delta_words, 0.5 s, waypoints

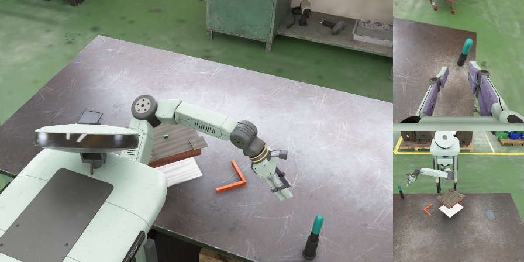R 280 1171 953, 59 77 -26, -28 -11 -95, 44. Base. Camera 1448, -1 69 73, 100 1 0

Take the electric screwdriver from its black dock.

R right 89 down 16 near 64 tipaway 16 cw 9 tipleft 28
